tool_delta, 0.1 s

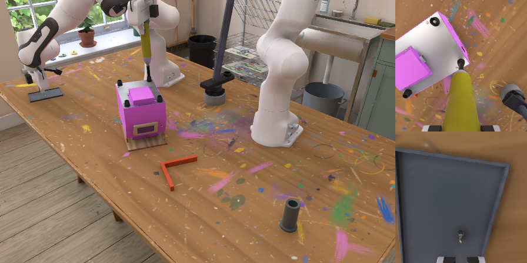R -733 692 1451, 0 100 -1, 61 0 -79, 10. L -190 344 1226, 1 100 0, 21 0 98, 34. Camera 735, 0 54 84, 100 0 0

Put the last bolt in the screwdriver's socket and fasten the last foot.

R500500507500500498499 L500499500500499500466
